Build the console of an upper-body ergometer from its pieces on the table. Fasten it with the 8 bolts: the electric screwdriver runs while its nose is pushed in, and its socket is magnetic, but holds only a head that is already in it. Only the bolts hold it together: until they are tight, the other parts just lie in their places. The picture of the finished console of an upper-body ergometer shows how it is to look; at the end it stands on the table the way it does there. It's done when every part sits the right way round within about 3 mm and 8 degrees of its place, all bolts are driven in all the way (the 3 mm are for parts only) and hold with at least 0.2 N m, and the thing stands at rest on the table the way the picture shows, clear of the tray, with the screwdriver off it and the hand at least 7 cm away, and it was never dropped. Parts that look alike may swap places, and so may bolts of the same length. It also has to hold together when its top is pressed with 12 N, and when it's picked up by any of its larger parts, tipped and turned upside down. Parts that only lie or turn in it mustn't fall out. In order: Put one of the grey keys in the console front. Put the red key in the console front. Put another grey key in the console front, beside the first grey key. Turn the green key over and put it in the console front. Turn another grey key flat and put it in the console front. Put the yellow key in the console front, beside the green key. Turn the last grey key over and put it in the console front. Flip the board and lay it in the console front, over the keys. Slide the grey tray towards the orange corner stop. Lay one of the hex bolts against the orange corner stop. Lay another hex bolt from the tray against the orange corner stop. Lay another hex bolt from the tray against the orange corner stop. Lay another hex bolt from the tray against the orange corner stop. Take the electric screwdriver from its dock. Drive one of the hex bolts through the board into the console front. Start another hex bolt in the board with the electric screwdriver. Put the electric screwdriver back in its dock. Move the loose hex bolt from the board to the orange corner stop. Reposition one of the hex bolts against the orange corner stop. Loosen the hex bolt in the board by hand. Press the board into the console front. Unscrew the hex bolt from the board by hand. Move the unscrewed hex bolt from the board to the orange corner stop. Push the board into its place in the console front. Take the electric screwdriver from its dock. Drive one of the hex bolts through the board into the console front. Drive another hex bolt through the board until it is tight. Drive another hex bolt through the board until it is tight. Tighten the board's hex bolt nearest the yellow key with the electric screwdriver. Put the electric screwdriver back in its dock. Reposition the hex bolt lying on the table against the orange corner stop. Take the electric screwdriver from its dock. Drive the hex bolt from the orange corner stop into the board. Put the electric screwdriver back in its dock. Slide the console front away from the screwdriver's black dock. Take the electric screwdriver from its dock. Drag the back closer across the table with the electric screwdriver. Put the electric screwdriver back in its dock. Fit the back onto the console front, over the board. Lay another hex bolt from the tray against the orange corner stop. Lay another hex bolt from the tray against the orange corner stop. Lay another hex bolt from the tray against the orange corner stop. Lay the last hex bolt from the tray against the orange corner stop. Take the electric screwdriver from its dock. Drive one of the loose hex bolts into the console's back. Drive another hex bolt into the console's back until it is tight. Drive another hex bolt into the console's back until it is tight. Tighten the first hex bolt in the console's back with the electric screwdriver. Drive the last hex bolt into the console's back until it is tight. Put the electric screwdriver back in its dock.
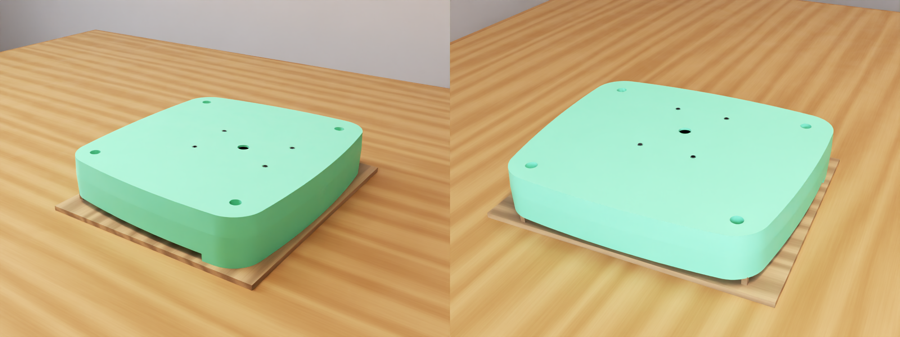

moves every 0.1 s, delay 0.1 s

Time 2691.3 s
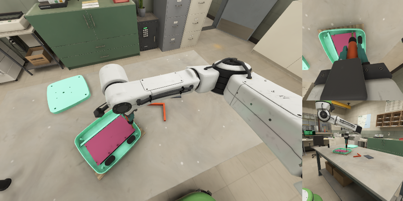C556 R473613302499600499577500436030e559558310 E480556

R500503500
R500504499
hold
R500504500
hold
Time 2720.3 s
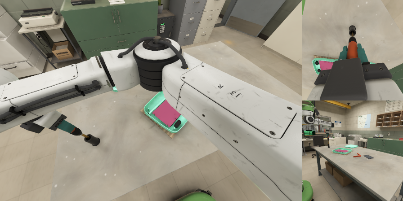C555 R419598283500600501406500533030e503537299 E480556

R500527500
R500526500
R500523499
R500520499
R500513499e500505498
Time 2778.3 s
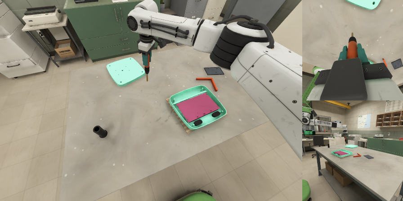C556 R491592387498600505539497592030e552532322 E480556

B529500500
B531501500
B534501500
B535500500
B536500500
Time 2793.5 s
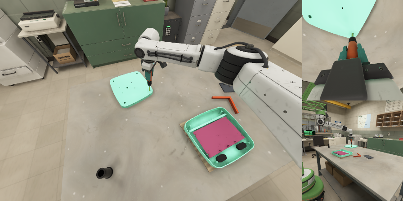C557 R497616368499600506541495591030e565549312 E480556

R484498465
R484498463
R484499464
R484500464e500503499
R484499465
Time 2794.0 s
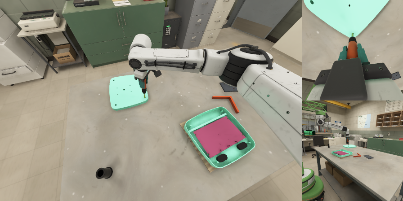C556 R487613350499600506541496591030e566549311 E480556

R486499470
R490499477
R494499487
hold
hold
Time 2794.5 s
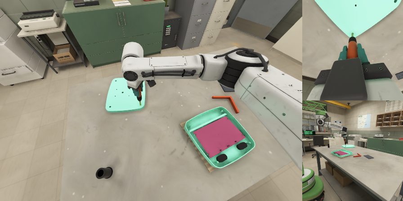C556 R481613338499600506541495591030e565550311 E480556

hold
hold
hold
R500499499
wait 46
R500499499499498500500
R500499499499491500500
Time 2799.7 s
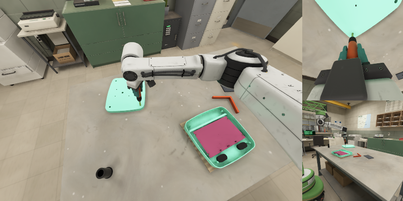C556 R481613338499600505541496591030e565550311 E480556

R500499499499482499500e500493502
R500499499499473499500
R500499499500468499500
R500498499500467498500e499490502
R500498499500470498500
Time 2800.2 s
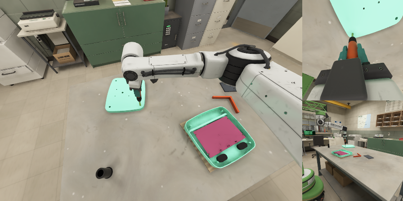C556 R481613338498600505506495600030e565548311 E480556

R500499500500476499500
R500499500500484499500
hold
R500498499500498500500
hold
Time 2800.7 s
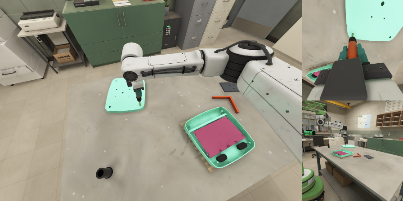C556 R481613338499600505470495595030e564545312 E480556

hold
R500499500
hold
B499500500
B498500500
B497500500
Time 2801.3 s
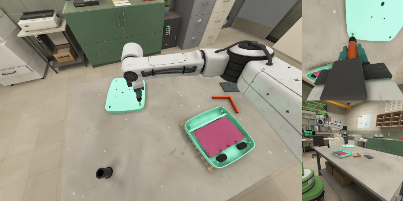C556 R481613338498600506470494595030e565545312 E480556

B496500500
B494500500
B493500500
B492501500
B492501500
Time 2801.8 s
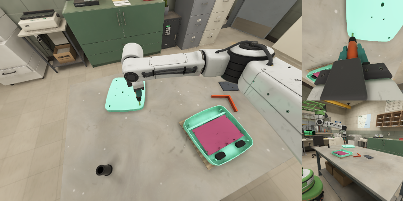C556 R483613338498600507471493595030e566545311 E480556

B491500500
B490500500
B490500500
B490501500
B489501500
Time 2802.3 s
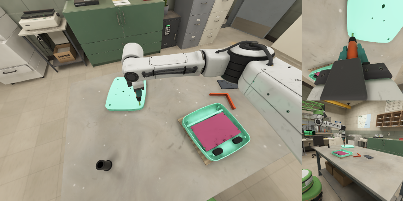C555 R480613341498600506470493595030e564545314 E480556

B489500500
B490500500
B490500500
B491500500
B491501500
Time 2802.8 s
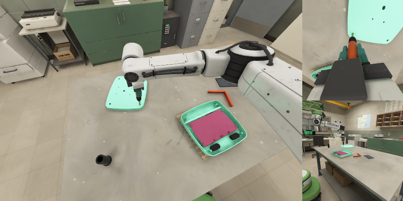C556 R481612339498600506471493595030e565545312 E480556

B492501500
B493500500
B494500500
B496500500
B497500500
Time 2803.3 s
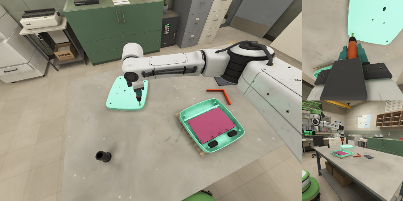C556 R482614340498600506470493595030e566546314 E480556

B498500500
B498500500
B495500500
B488501500
B479501500
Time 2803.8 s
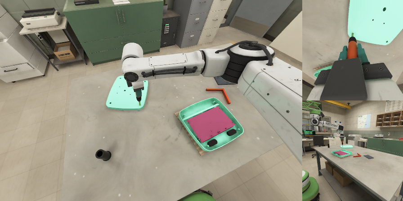C556 R482614339498600507470493595030e566546312 E480556

B471501500
B462501500
B454502500
B447502500
B442502500
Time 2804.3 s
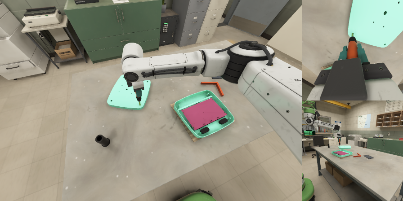C556 R485618336498600507472492596030e567551311 E480556

B437502501
B433502500
B432503500
B431503500
B431503500
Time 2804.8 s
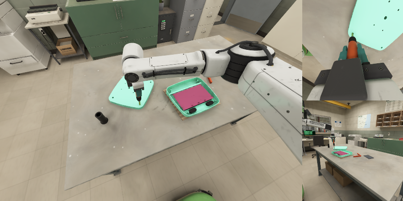C556 R483618333498600507469493595030e567550307 E480556

B433502500
B437502500
B442502500
B447502501
B453502501
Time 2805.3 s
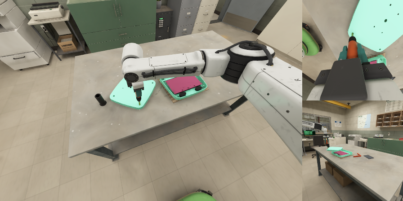C556 R487615335498600507471492595030e571547308 E480556

B461501500
B470501500
B479501500
B488501500
hold
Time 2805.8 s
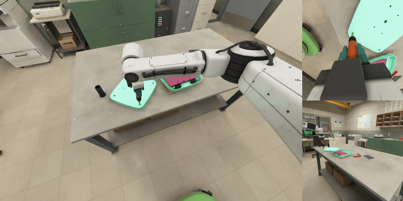C557 R483616336498600507468493594030e567548312 E480556

hold
hold
hold
hold
hold
hold
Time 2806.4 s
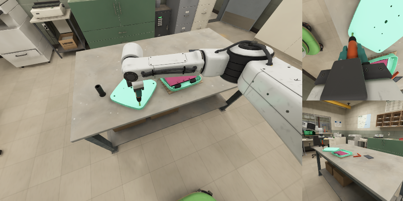C557 R483616336498600505468494595030e566548312 E480556

hold
hold
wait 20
R500499500500504500500
R500499500500511500500
R500498500499520501500
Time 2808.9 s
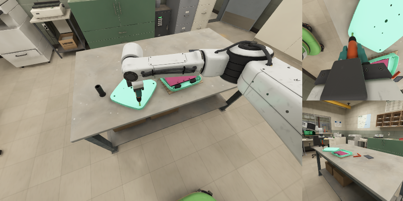C557 R483616336499600505472494596030e566548312 E480556

R500498500499527502500
R500499500500530502500
R500499500500531501500e500506499
R500498500500527501500
R500498499500520501500
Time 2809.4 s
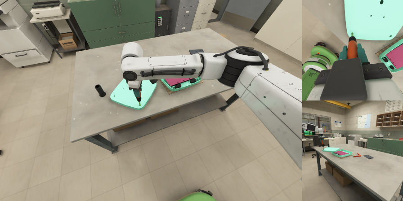C557 R483616337499600505521495598030e566552311 E480556

R500499499500512501500
hold
hold
R500498500500500500500
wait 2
R498499493
